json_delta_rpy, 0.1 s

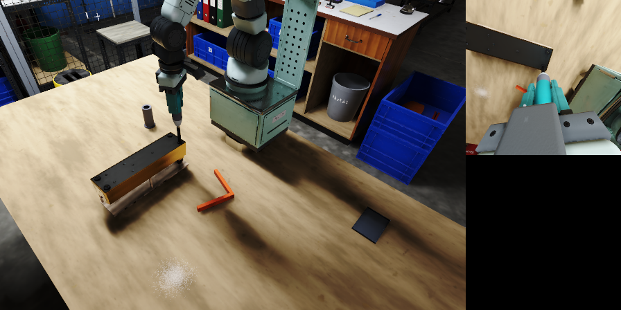R 300 -57 264, 0 0 -100, -87 -50 0, 32. Camera 754 585 790, -55 -48 -68, -69 72 4

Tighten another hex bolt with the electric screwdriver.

{"arm": {"grip": 0.02}}
